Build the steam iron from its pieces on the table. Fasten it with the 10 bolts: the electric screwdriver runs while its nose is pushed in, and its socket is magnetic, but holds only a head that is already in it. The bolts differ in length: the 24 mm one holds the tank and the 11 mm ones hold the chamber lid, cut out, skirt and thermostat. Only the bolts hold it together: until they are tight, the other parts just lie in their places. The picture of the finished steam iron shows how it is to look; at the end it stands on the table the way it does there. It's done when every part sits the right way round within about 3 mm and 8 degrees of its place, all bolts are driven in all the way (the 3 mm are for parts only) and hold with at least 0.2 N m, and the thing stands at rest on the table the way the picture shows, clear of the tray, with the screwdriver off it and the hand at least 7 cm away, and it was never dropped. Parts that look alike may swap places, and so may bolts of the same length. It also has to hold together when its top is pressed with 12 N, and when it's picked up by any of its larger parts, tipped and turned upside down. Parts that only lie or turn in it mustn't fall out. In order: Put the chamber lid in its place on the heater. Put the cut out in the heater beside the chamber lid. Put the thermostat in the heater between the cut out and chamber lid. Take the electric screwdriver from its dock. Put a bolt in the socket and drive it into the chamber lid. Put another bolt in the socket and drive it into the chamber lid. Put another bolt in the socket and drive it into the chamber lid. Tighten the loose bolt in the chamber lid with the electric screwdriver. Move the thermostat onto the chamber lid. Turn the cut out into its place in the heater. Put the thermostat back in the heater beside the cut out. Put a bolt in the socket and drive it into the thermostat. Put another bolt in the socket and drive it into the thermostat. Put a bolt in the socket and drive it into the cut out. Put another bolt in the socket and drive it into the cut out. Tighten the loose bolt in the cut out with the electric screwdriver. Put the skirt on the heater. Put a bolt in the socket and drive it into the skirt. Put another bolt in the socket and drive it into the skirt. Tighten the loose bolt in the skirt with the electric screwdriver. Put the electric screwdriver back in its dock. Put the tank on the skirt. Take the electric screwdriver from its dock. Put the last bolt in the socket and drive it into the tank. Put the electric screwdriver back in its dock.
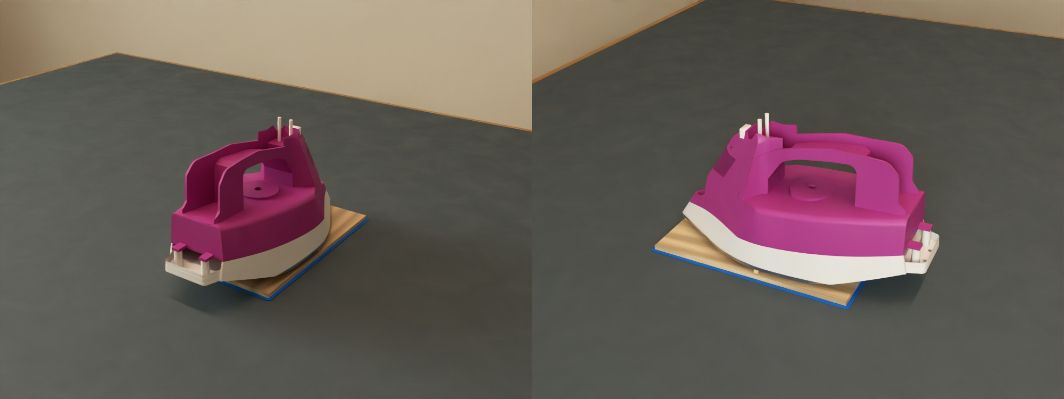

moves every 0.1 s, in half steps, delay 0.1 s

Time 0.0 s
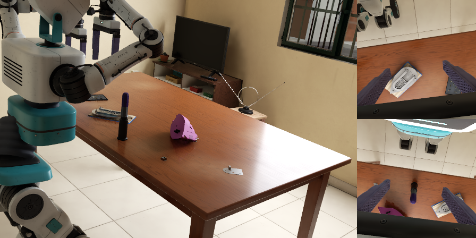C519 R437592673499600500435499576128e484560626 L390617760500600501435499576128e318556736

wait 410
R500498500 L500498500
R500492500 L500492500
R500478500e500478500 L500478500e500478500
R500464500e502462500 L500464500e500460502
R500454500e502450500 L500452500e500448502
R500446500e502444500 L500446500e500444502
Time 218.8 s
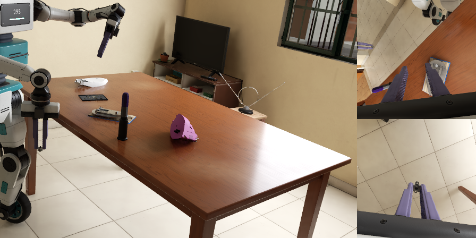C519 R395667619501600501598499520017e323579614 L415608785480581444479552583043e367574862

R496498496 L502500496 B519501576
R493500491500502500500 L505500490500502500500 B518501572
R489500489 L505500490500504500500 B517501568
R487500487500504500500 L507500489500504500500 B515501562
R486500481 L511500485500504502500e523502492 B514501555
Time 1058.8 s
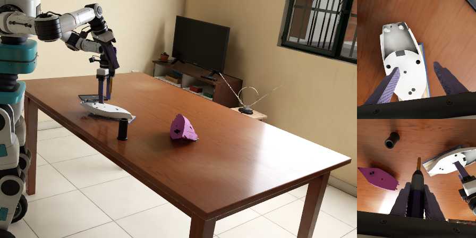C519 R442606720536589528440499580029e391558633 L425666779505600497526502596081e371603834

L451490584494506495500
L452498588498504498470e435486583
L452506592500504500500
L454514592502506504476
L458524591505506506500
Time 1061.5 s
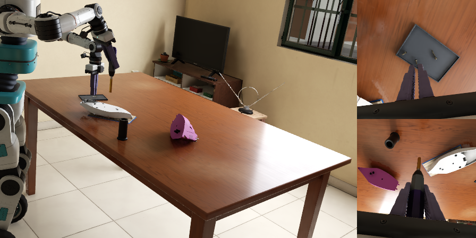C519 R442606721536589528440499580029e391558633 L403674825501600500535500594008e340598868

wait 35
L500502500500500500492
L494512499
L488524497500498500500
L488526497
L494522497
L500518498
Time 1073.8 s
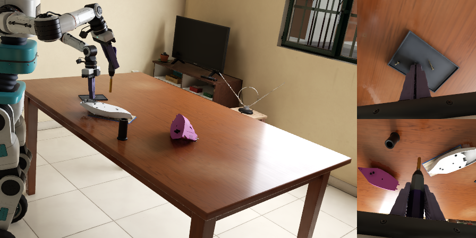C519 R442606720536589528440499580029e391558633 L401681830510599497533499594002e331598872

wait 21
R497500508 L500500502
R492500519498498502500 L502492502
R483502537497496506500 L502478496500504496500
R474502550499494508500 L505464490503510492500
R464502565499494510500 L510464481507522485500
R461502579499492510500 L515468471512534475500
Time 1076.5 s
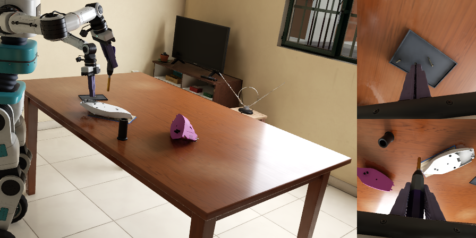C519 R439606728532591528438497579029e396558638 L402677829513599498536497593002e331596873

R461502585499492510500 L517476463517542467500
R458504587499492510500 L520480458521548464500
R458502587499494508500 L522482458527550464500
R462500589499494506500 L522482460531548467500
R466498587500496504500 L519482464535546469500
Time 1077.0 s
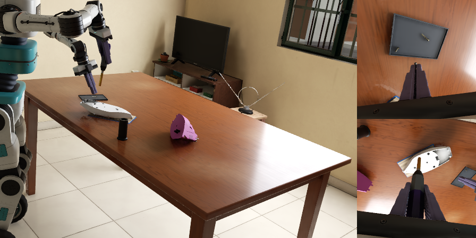C519 R428607751521594528434492575029e407556658 L407670819542591504565467569002e329597873

R469496584 L517482467537546471500
R473496580 L515482471539546471500
R477494578502500498500e508484575 L512480473542544474500
R479492578503502494500 L512480477546544474500
R481490581503504492500 L512478479551546472500
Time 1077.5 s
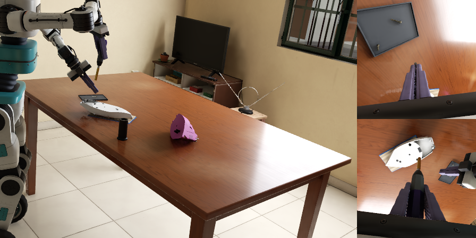C519 R420607773519594528433492574029e412553681 L410665810568573509571432519002e330602870

R479492582503504492500 L510478481552544474500
R479490584503506490500 L510478483552542474500
R481490581503506488500 L507478487552540474500
R484490573503506488500 L503480488552538476500e502496504
R487496559503506490500 L503478490552536476500
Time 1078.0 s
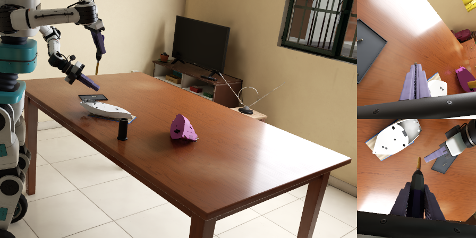C519 R415605796528592528436496577029e410549704 L413659805587549507547423457002e330604868

R490502541503504492500 L503476492554536475500
R496506526503502494500 L500478496557534473500
R497506514 L498478496555532471500
R500506504 L498478498555528471500
R500502500 L498476500555524471500
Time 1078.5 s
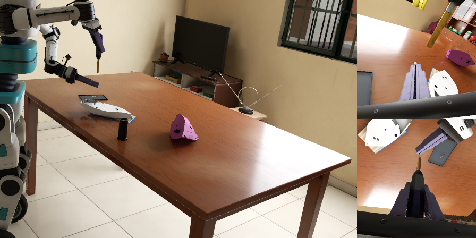C519 R413606807535589528438499579029e406548715 L413654804597524496509451413002e329602870

L498478502551522470500e501490506
L498480502545518472500
L498484502534512477500
L498490502523508486500
L500496500513504493500
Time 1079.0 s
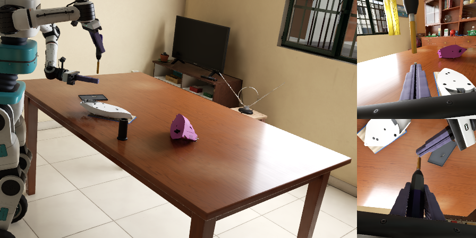C519 R413607807535589528438499579029e406549715 L412648804599503484484494401002e328600872

L500498500
hold
hold
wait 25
L500498500500500500509
L500490500
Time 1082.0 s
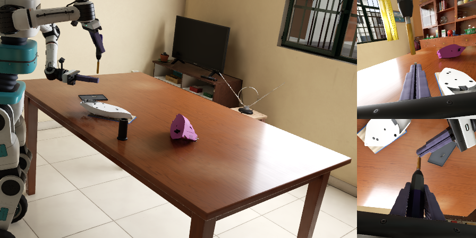C519 R413607807535589528438499579029e406549715 L412648804598501482482500402002e328599872

L498482502
L498480502
L500482500500500498509
L502486500500500498509
L500490502500500500509
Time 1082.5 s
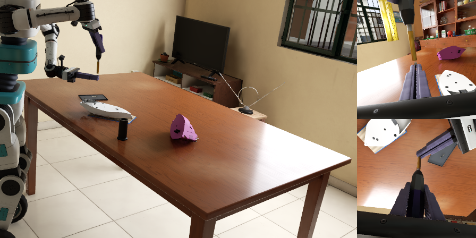C519 R413607807535589528438499579029e406549715 L412644805598500482482500402002e327597873

L500492500
L500492498500500500509
L502490498
L502490500
L500490500500500498509
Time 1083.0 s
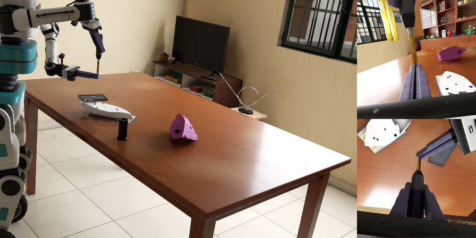C519 R413606807535589528438499579029e406549715 L412642805598501482482500402003e326596874

L500490500
hold
L500492500
hold
L500496502
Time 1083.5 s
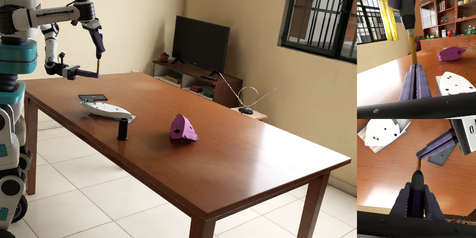C519 R413606807535589528438499579029e406548715 L412641805598501482482500402003e326596874

hold
L500496500
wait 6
L500496500498500498490
hold
L500496500500500498500
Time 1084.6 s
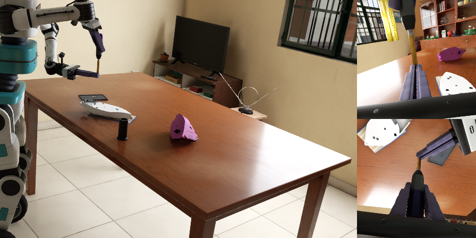C519 R413606807535589529438499579029e406548715 L412641805598501482482500402003e326595874

L500494500
L502490500
L502490500
hold
L500492500
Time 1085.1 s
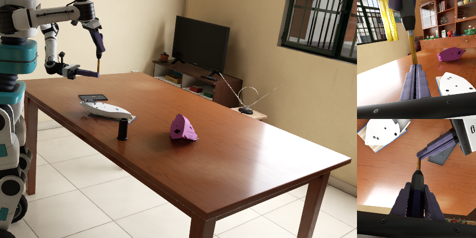C519 R413605807536589528438499579029e406548715 L412640805598502482482500402002e325595875

hold
L498496500
hold
L498496502
L498498500
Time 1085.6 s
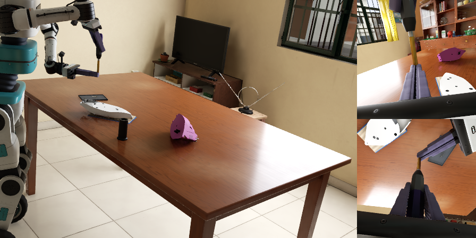C519 R413605807535589529438499579029e406548715 L412640805598501482482500402002e325595875

L496506498
L496508498
hold
L498502500
hold
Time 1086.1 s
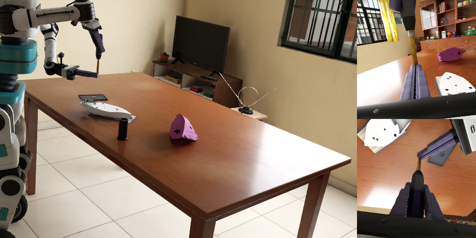C519 R413606807535589528438499579029e406549715 L411641805598500482482500402001e325596874

hold
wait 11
L500500500500500500514
L500500500500500500510
hold
hold
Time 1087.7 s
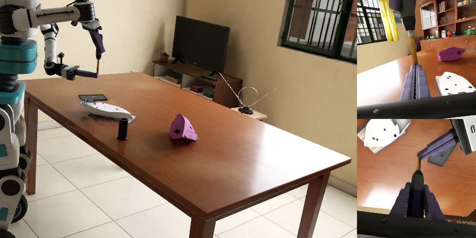C519 R413606807535589528438499579029e406549715 L411641805598501482482500402001e325596874

hold
hold
hold
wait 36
R500496500
R500490498
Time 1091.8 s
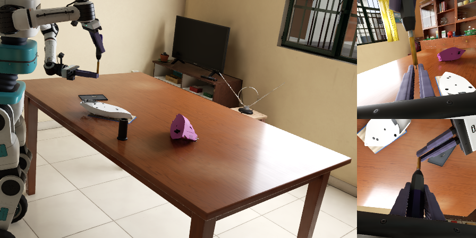C519 R413607807535589528438499579029e406549715 L411641805598501482482500402011e325596874

R500484498 L498500500
R500480500 L494502499
R500482498502500502500 L488504501e502496500
R501490494503496506500 L480506504502502500500
R503504488507490511500 L478508504504504502503
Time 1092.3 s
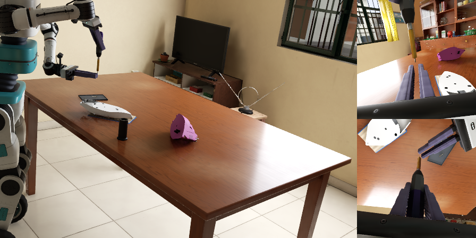C519 R413603806534589529438498579029e406547714 L409642805598501482482500402011e325596874

R504518478514482519500 L482510500507510509500
R507530468518474526500 L492508495515518515500
R511538461518470526500 L507508493522526520500
R516544455513468515500 L513508491526534522496
R518546451506470499500 L515506493526536524500
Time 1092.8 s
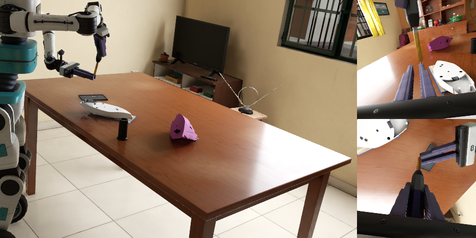C519 R416610798509588546425475562029e412559696 L407644804593516468466510407014e320587878

R520546452495474484500 L513506493526538524500
R522542456488480473500 L511506491526540522500
R519532468486488471500 L509506493522538520500
R512518483490494481500 L506504495515530515500
R505506492495498492500 L504504496511522511500
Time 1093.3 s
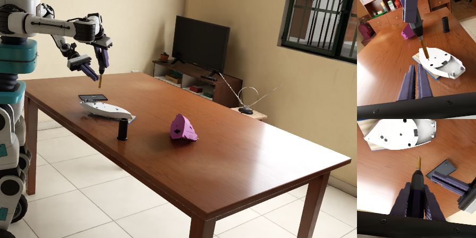C519 R421621788516589543412493547029e413565684 L410646803572542445434520428006e315574882

R503504494497498494500 L504506498511520511504e498512498
R503504494497498494500 L506504497511520509494
L504506496511526513500e512518497
R500498498 L508504495515538515500
L506506495516546519500
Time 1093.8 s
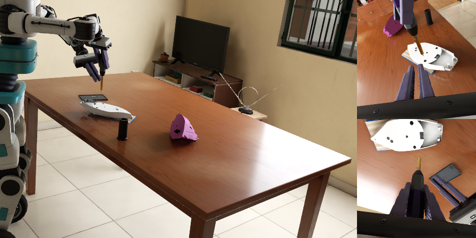C519 R421623787520589540411499546029e413564685 L412647802553556436417519447010e317577881

L508502495516552519500
L508504497514556521500
L508502499510556521500
L506500499508554521500
L504500498508552519500
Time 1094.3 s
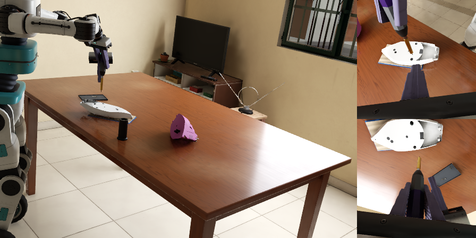C519 R421622786520589540411499546029e413564684 L414648801507570429400505496000e338581876

L504500500507540515500
L502500502503524510500
L500500502501512506500
hold
R500498500500500498500
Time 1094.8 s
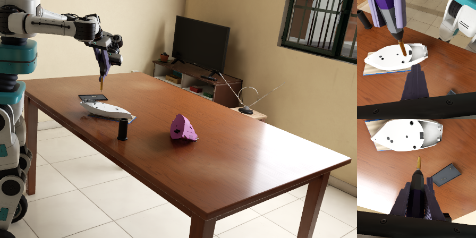C519 R421622786520589541411499546029e413564684 L415647801481571432403495523000e356583865

hold
hold
hold
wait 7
R500498498 L500498498500502500500 B500500497
R503498490500502500500 L505498490500504500500 B500500484
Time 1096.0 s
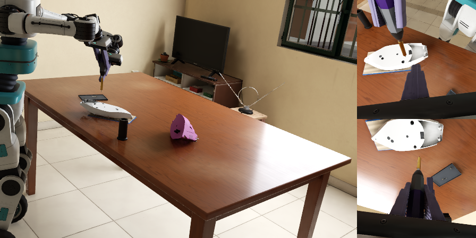C519 R421622786520589541411499546029e413564685 L415647801481571433403495522000e356583865

R510498473500508500500 L514500475500508500500 B500500467
R516498453502512500500 L522500456500512500500 B500500452
R514498449502510500500 L520500452502512500500 B500500447
R507498466500506502500 L511500467 B500500451
R498498496 L500500496 B500500465
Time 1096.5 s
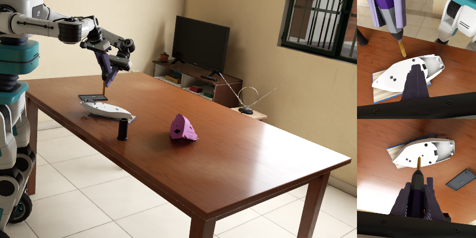C519 R429622760529589536424499564029e403564664 L426647776465572439411495544000e379583850

R494498528498496500500 L492500527498494498500 B500500484
R492498549498488498500 L488500549498488498500
R494498550500488500500 L486500549498488500500
R495498534500492500500 L489500531500492500500
R497498512 L495498512
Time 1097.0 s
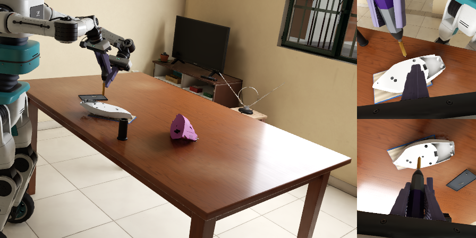C519 R428622763528589536422499563029e400564664 L425647779468571438409496542000e381583852

R498498502
hold
R500500502 L500502502
hold
hold
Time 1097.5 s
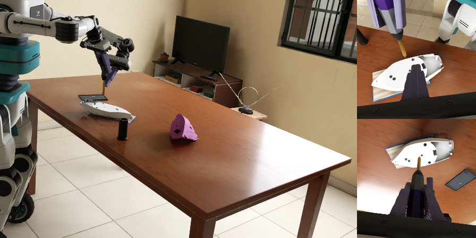C519 R428623764528589536422499562029e400564666 L425647780468572438409495542000e379583854

hold
hold
hold
hold
hold
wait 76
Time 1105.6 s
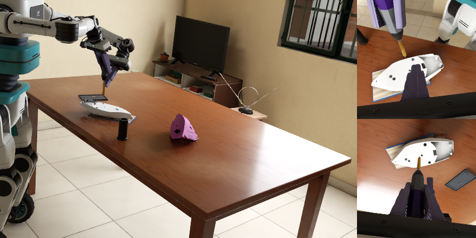C519 R428623764528589536422499562029e400564666 L425647780468572438409495542000e379583854

hold
hold
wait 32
R500498502 L502500500
R499502510 L510504503502500500500
R498506522 L522508506504498500500
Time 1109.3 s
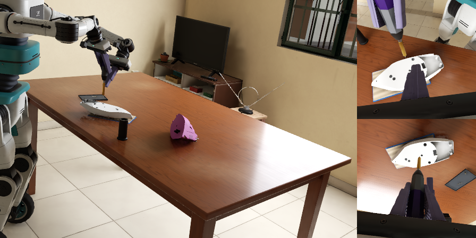C519 R428623764528589536422499562029e400564666 L425647780468572438409495542000e379583854

R497514540 L539518509508494499500
R493522556 L553526513508492499500
R491530561 L552534502504488500500
R489534555 L543538488498484502500
R493532538 L523540470488482503500
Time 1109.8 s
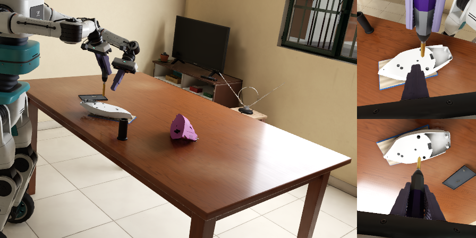C519 R427628776527589535422499562029e402567678 L435653782471575440407493536000e385585846

R496528518 L504540456480484502500
R499520506 L490538457482488500500
R500512500 L485536463488492501500
L488532473
L492530479498498500500
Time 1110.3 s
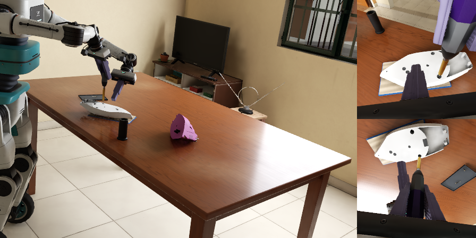C519 R426635782527589536422499562029e402570683 L436664772478565427403495525000e383594843

R500498500 L497520488
L499510494
hold
hold
L500500500
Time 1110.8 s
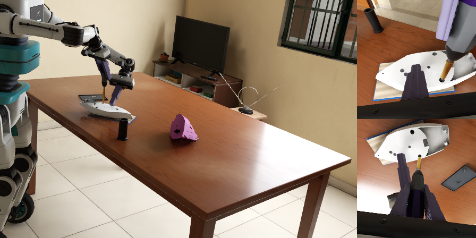C519 R426635782527589536422499562029e402570683 L435668769478564427403495524000e383597841

hold
hold
hold
hold
hold
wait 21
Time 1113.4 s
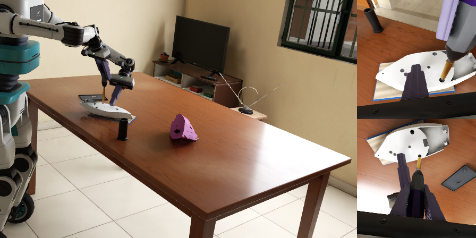C519 R426635782527589536422499562029e402570683 L435668769478564427403495524000e383597841

hold
hold
hold
hold
hold
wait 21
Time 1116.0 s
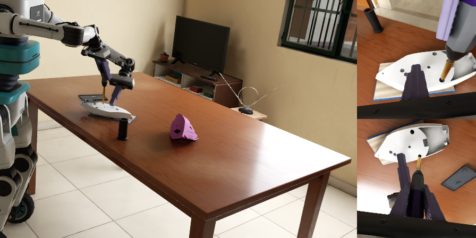C519 R426635782527589536422499562029e402570683 L435668769478564427403495524000e383597841

hold
hold
hold
hold
hold
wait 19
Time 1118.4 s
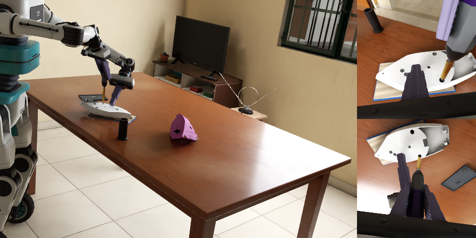C519 R426635782527589536422499562029e402570683 L435668769478564427403495524000e383597841

hold
hold
hold
hold
hold
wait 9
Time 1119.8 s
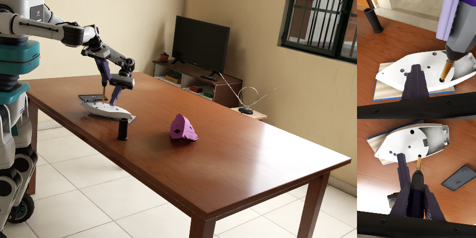C519 R426635782527589536422499562029e402570683 L435668769478564427403495524000e383597841

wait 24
L500504500
R498502500 L500508502
R498506500 L502512502
R498510500 L502514504
R500510500 L500514504
